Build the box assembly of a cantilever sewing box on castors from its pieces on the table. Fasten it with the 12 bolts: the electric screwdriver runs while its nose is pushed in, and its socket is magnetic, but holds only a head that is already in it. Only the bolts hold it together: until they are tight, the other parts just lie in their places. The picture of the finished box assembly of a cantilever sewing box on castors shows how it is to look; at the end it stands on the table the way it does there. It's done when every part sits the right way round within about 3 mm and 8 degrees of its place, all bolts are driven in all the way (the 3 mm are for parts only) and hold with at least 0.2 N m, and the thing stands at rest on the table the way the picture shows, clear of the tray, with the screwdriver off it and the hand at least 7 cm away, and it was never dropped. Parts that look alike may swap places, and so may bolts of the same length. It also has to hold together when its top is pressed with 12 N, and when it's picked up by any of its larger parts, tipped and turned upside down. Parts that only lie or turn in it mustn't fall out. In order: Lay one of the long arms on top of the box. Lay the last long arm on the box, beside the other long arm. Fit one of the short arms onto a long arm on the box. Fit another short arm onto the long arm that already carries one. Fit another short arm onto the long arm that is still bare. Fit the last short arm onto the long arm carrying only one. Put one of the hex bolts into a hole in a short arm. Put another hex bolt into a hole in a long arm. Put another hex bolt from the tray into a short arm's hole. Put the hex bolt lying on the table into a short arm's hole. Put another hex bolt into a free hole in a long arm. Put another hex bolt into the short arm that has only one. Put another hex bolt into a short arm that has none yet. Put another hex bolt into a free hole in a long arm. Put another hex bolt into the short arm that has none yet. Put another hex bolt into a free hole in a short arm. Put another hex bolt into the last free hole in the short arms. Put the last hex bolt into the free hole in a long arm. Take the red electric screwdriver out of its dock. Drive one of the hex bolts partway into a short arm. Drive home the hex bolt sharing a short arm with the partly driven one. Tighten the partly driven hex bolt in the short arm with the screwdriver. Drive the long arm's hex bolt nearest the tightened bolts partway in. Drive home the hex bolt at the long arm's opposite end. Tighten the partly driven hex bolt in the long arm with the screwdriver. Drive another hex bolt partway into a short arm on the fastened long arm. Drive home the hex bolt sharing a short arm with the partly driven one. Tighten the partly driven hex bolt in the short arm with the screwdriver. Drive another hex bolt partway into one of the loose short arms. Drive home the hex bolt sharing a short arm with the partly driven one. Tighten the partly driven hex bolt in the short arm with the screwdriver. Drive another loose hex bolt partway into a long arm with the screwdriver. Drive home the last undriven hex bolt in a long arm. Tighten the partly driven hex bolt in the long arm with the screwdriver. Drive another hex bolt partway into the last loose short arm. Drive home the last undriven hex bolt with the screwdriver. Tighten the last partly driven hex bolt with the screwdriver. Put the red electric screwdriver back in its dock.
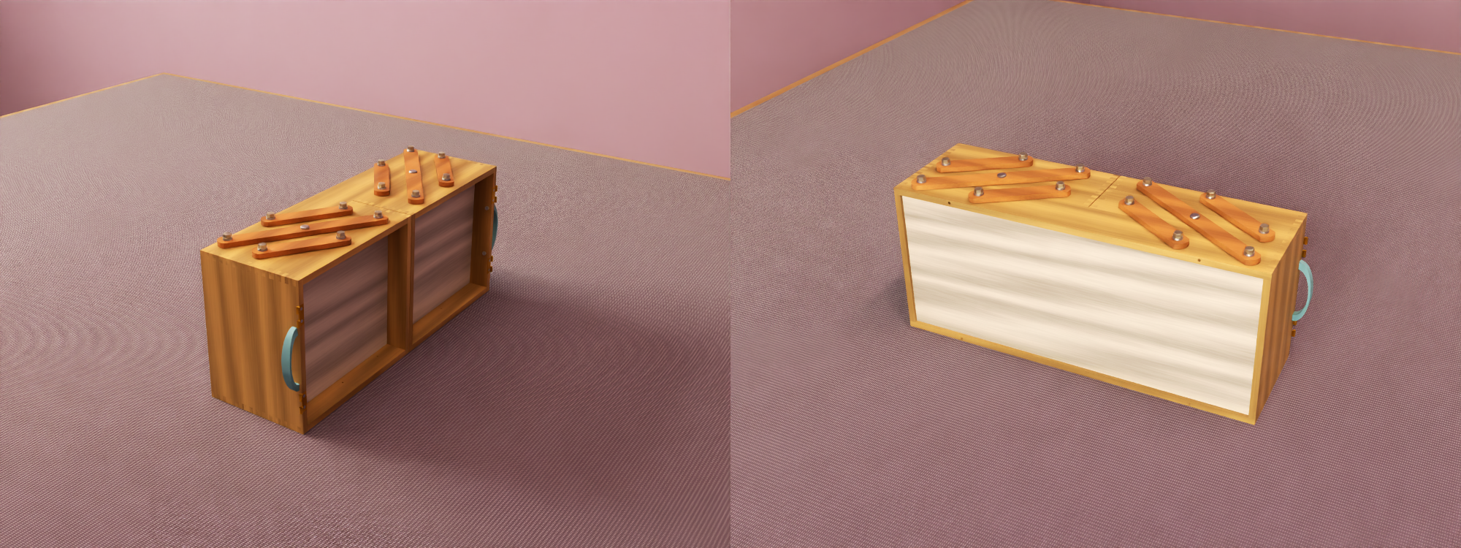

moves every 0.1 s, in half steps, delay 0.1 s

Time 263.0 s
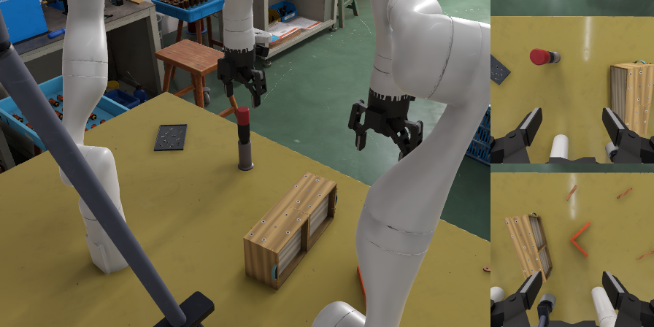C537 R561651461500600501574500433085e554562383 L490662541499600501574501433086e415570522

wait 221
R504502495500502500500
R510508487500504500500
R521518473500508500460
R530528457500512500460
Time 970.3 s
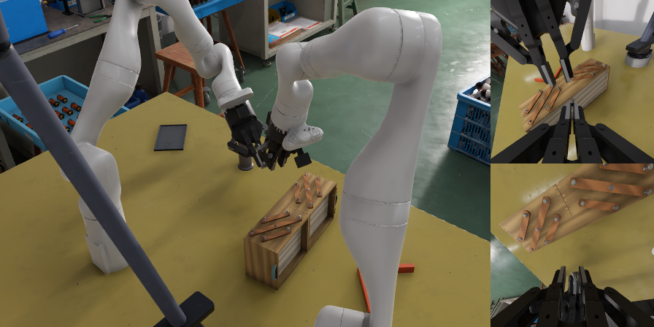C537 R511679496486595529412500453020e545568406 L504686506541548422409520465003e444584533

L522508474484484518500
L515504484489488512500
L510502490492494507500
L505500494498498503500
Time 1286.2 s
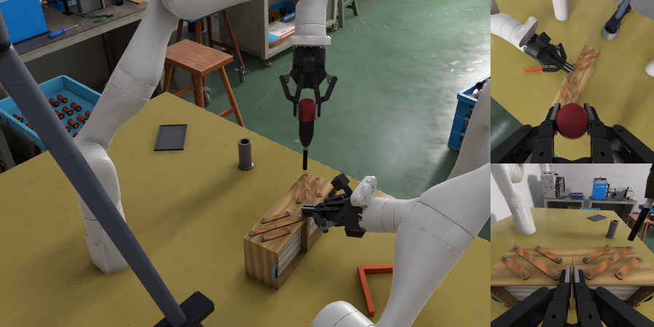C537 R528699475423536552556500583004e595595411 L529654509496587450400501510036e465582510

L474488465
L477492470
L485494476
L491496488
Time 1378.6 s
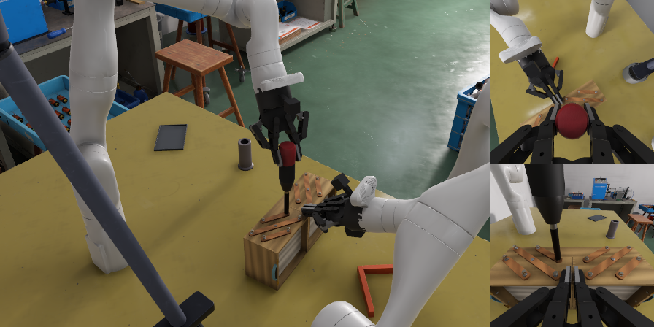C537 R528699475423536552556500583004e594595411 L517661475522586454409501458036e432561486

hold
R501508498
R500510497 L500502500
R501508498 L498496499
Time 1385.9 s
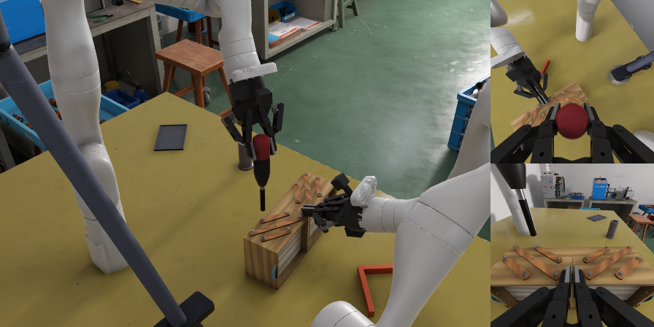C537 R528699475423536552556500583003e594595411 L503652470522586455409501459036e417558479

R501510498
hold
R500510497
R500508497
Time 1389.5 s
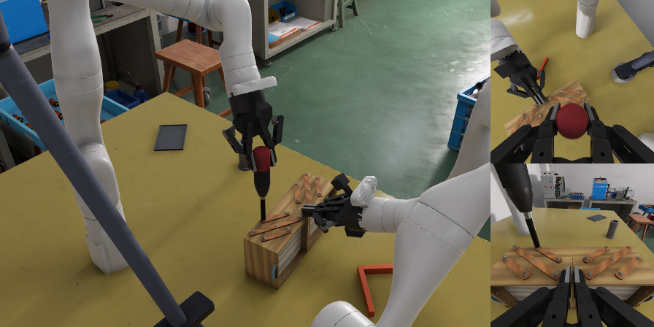C537 R528699475423536552556500583004e594595411 L503660470522586454409501459036e419558480

L500508500
L500510500
L500510500
L500510500
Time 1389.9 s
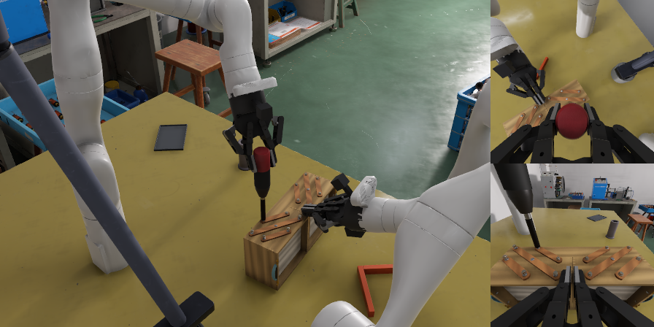C537 R528699475423536552556500583004e594595411 L503660470522586454409501458036e420558481

hold
hold
hold
L500508500
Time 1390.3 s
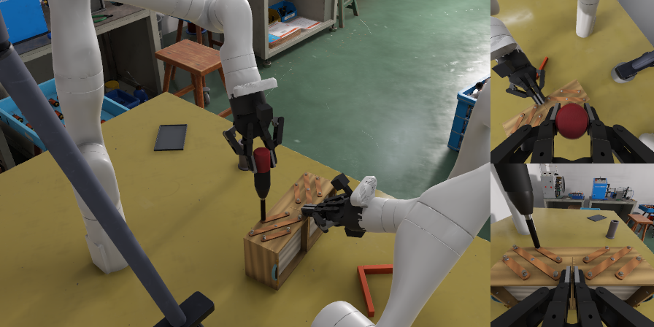C537 R528699475423536552556500583004e594595411 L503660470522586454409501458036e420559481

hold
hold
hold
hold
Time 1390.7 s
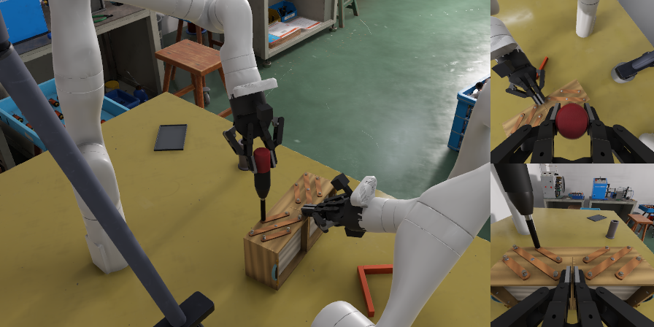C537 R528699475423536552556500583004e594595411 L503661470522586454409501458036e420559481

R500508497
hold
hold
hold
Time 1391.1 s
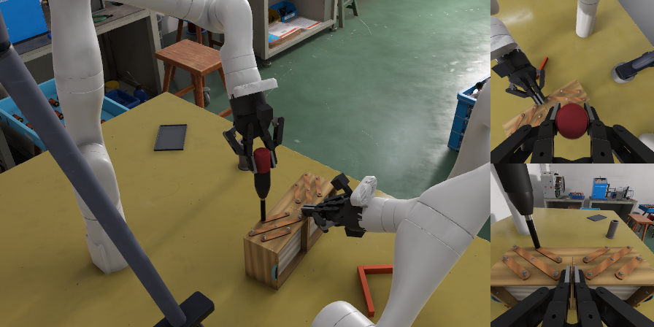C537 R528699475423536552556500583004e594595411 L503661470522586454409501458036e420559481

hold
hold
hold
L500502500
R501506498 L497496500
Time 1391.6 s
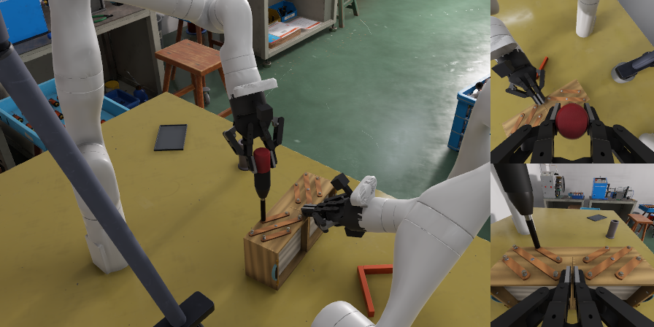C537 R528699475423536552556500583004e594595411 L503661470522586454409501458036e420559481

R500510497 L497494500
hold
L500500500
hold
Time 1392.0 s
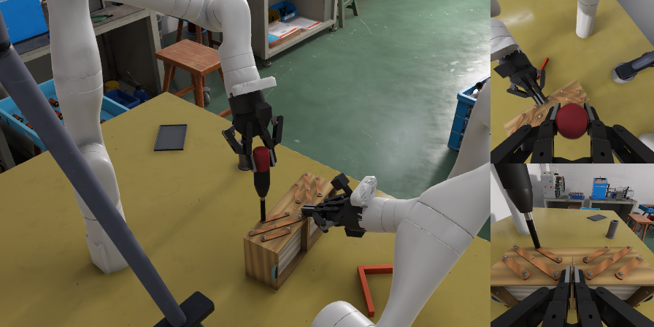C537 R528699475423536552556500583004e594595411 L503660470522586454409502458036e419558480

hold
hold
hold
hold
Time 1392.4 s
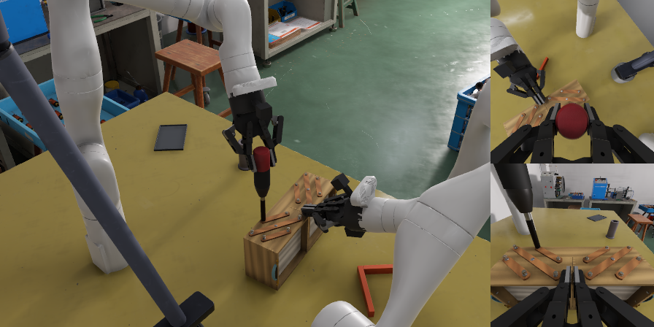C537 R528699475423536552556500583004e594595411 L503660470522586455409501459036e419558480

hold
hold
hold
hold
hold
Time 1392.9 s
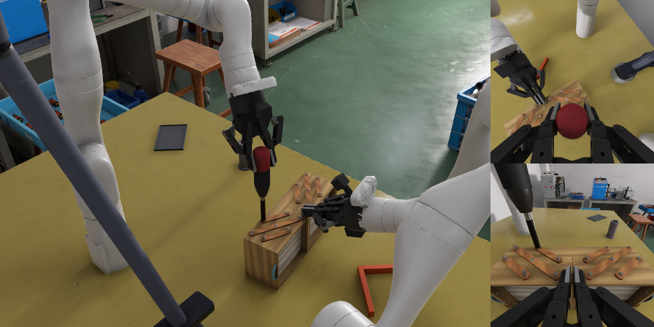C537 R528699475423536552556500583004e594595411 L503660470522586455409501459036e419558480

R501508498
R500510497
hold
R500508497
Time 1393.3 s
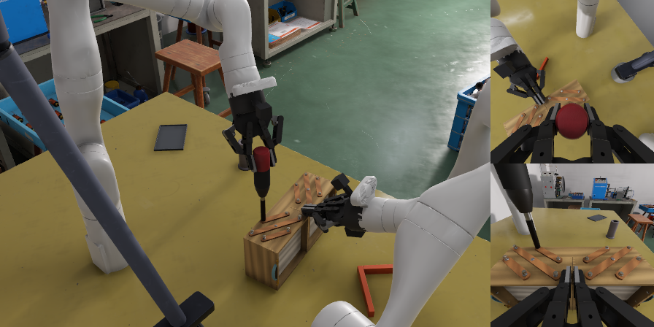C537 R528699475423536552556500583004e594595411 L503660470522586455409501459036e419558480

R500512497
R501508498
R501512498
R501508498
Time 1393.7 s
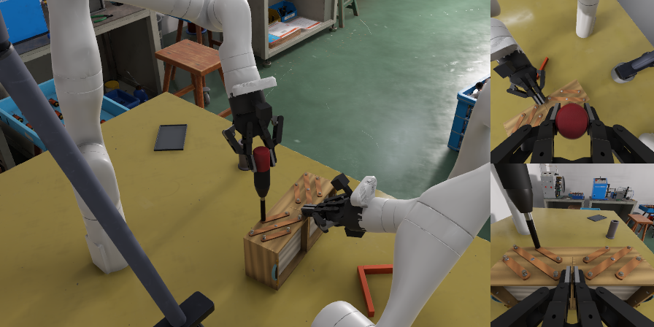C537 R528699475423536552556500583003e594595411 L503660470522586455409501459036e419558480

R500510497
R501508498
hold
R500512497
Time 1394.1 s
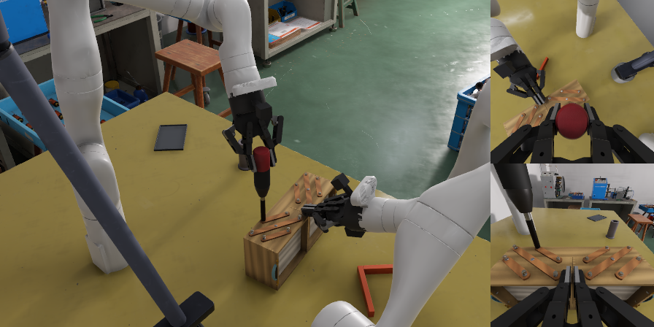C537 R528699475423536552556500583003e594595411 L503660470522586455409501459036e419558480

R500510497
hold
hold
hold
L500498500
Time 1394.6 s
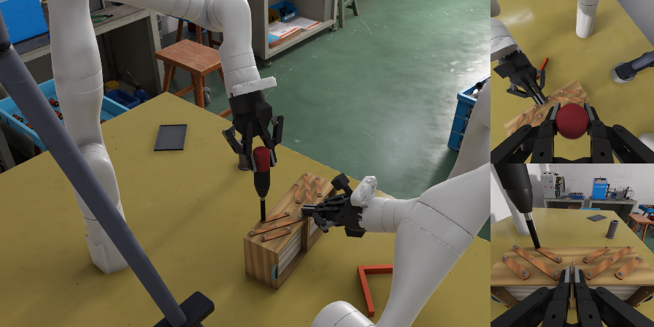C537 R528699475423536552556500583004e594595411 L503660470522586455409501459036e419558480

L500494500
L500484500
R500508497 L499474502
R500510497 L498468499500502500500
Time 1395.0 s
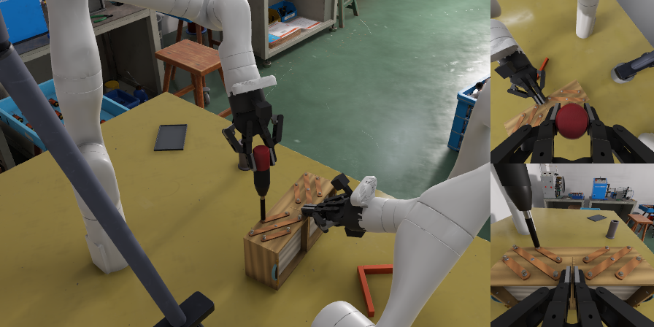C537 R528699475423536552556500583004e594595411 L503658470522586454409501459036e419558480

L497472498500506500500
L496474489500512500500
L491480483500520500500
L487486475500528500500
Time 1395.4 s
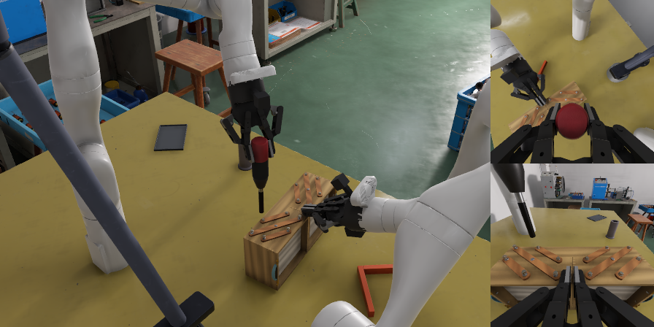C537 R528699475423536552556500583004e594595411 L502653468519587454407501464036e417558480

L483490472500534500500
L482494471500536500500
L483496472499534502500
L487496477499526502500
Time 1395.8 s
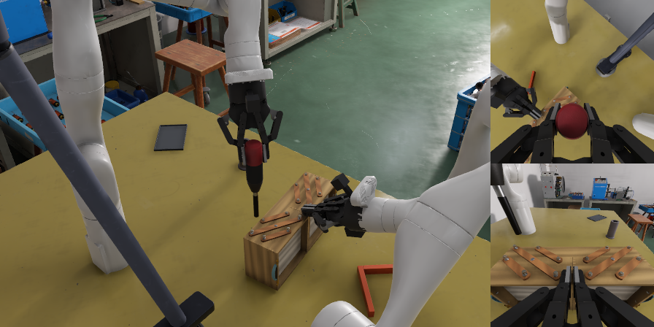C537 R528699475423536552556500583004e594595411 L498651463508587451401502487036e420559480

L489498484500518500500
L493498490500510500500
hold
L500496497
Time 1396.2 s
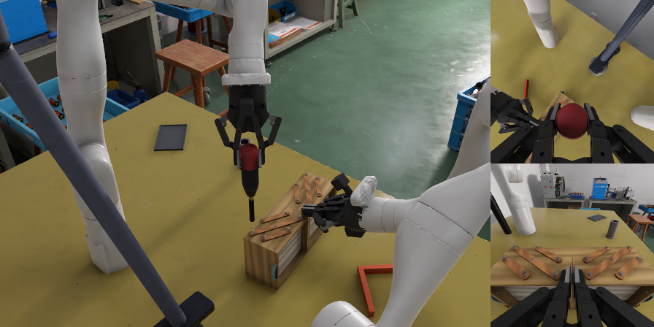C537 R528699475423536552556500583004e594595411 L496651459501587450400501499036e423559481

hold
L500498500
hold
hold
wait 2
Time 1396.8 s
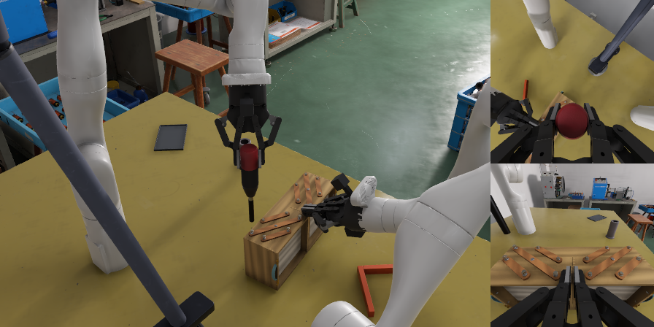C537 R528699475423536552556500583004e594595411 L496651459501587450400501499036e423559481

hold
hold
hold
hold
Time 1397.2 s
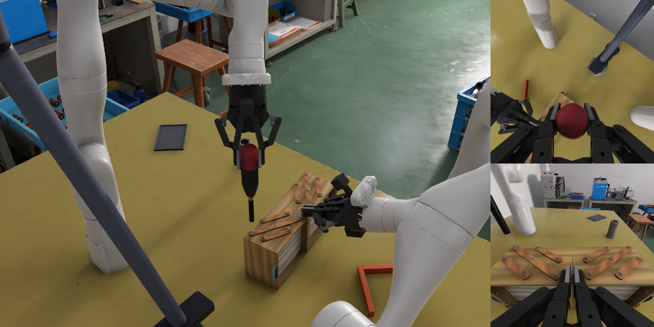C537 R528699475423536552556500583004e594595411 L496651459501587450400501499036e423559481

hold
hold
hold
hold
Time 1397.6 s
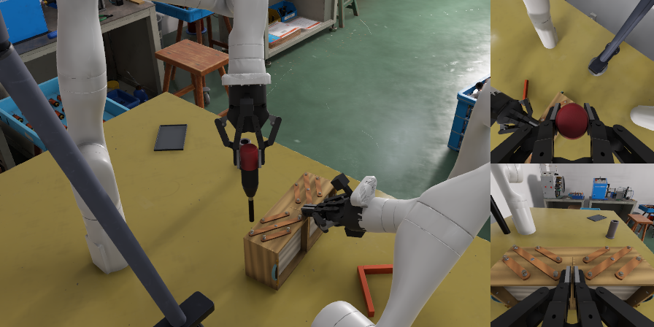C537 R528699475423536552556500583004e594595411 L496651459501587450400501499036e423559481

hold
hold
hold
hold
hold
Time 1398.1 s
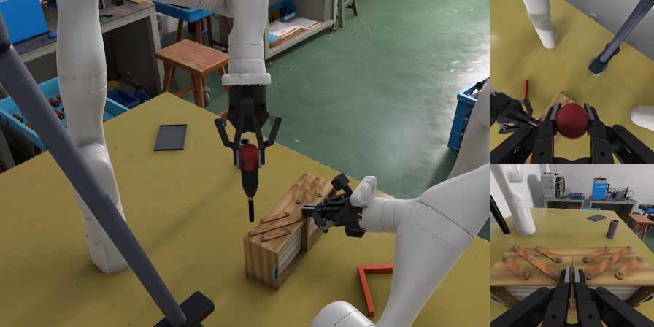C537 R528699475423536552556500583003e594595411 L496651459501587450400501499036e423559481

hold
hold
hold
hold
hold
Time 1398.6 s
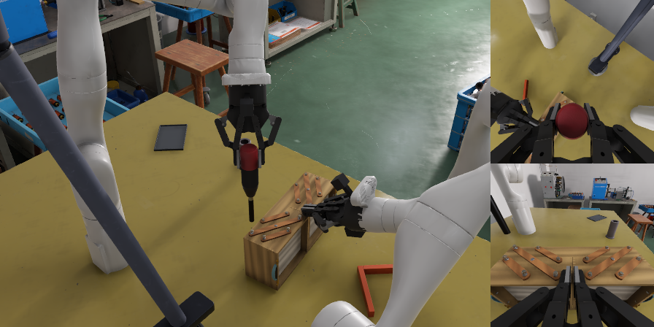C537 R528699475423536552556500583004e594595411 L496651459501587450400501499036e423559481

hold
hold
hold
hold
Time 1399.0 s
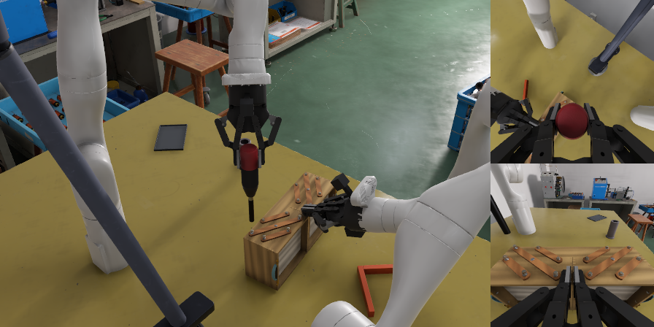C537 R528699475423536552556500583004e594595411 L496651459501587450400501499036e423559481

hold
hold
hold
hold
hold
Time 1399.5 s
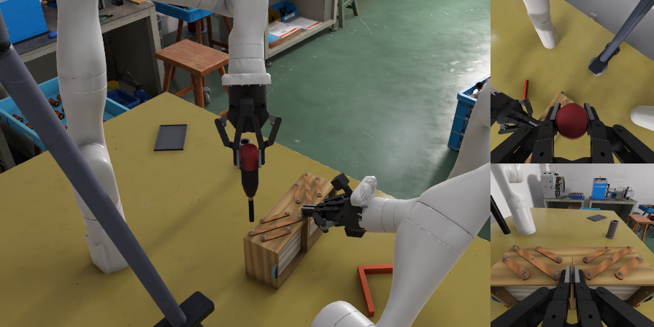C537 R528699475423536552556500583004e594595411 L496651459501587450400501499036e423559481

hold
hold
hold
hold
hold
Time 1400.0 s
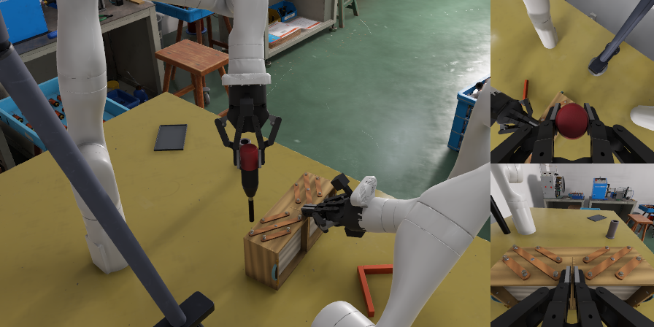C537 R528699475423536552556500583004e594595411 L496651459501587450400501499036e423559481

hold
hold
hold
hold
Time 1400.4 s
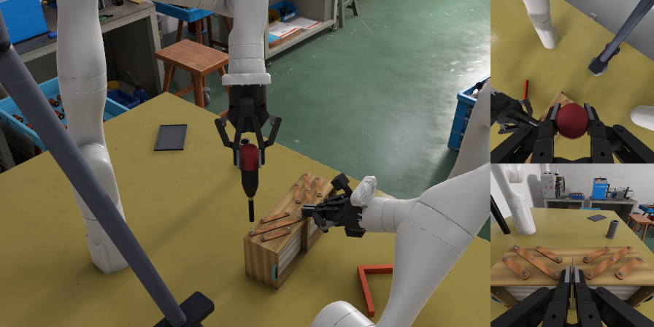C537 R528699475423536552556500583003e594595411 L496651459501587450400501499036e423559481

hold
hold
hold
hold
hold
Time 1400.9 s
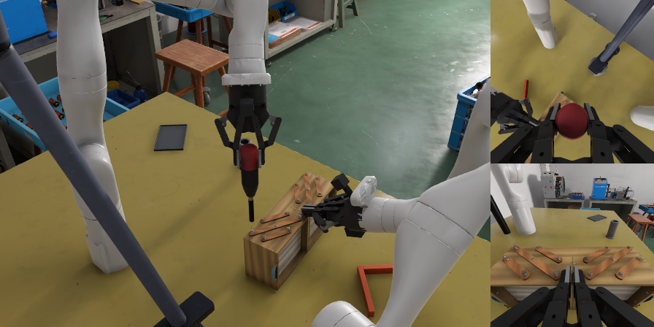C537 R528699475423536552556500583004e594595411 L496651459501587450400501499036e423559481

R501508498
R500510497 L500502500
R501508498 L500508500
R500510497 L500512500
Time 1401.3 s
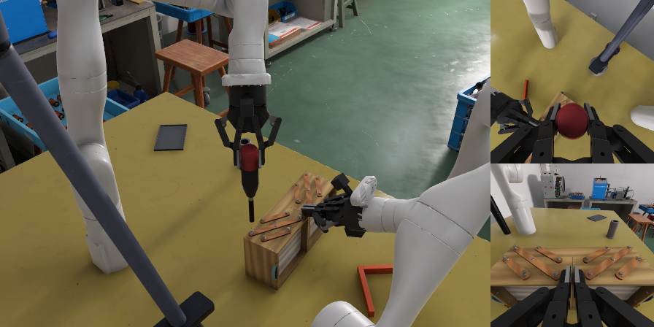C537 R528699475423536552556500583003e594595411 L496651459501587450400501499036e423559481

R501508498 L500512500
R501510498 L500512500
L499514502
L500512500
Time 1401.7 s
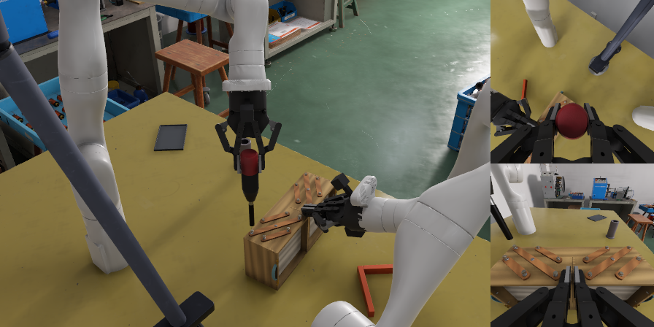C537 R528699475423536552556500583004e594595411 L496654459501587450400501499036e424559481

L502512501
L500512500
R501506498 L499514502
L500508500
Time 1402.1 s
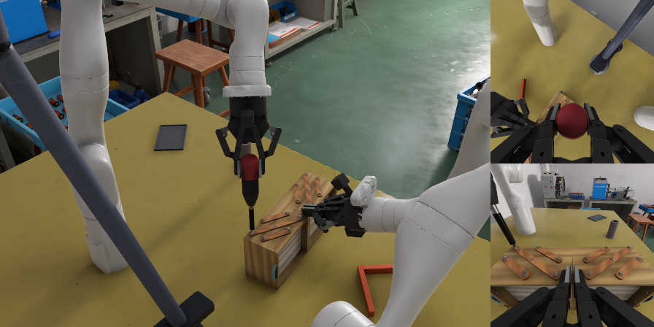C537 R528699475423536552556500583003e594595411 L496657459501587450400501499036e425559482

R500510497
R500508497
R500510497
hold
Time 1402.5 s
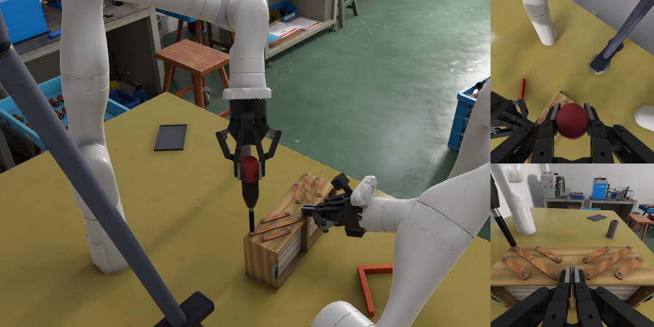C537 R528699475423536552556500583003e594595411 L496658459501587450400501499036e425559482

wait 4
R500508497
R500512497
R500510497
hold
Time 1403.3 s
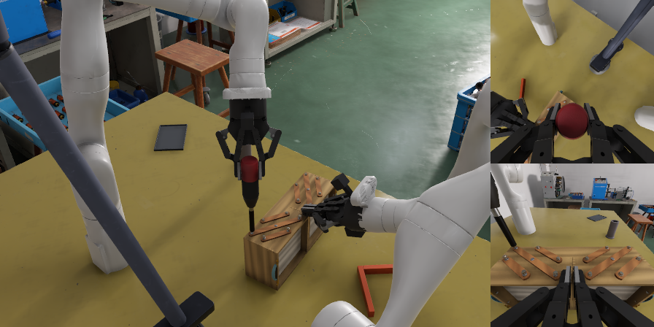C537 R528699475423536552556500583004e594595411 L496658459501587450400501499036e425559482

hold
hold
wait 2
L499500502
hold
